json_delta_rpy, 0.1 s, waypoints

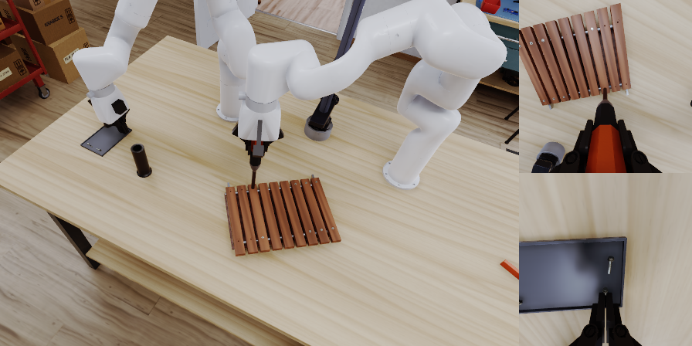R 353 -612 31, -3 17 -99, -100 8 4, 2. L 383 -90 233, -1 -1 -100, 41 -91 0, 31. Camera 958 134 887, -59 -21 -78, -42 90 8

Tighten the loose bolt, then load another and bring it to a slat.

{"right": {"position": {"x": 0.6, "y": 0.1, "z": -0.7}, "rotation": {"roll": 0.3, "pitch": 0.5, "yaw": 0.0}, "grip": 0.00}, "left": {"position": {"x": 0.2, "y": 0.3, "z": -5.6}, "rotation": {"roll": -0.1, "pitch": -0.1, "yaw": -0.1}, "grip": 0.00}}
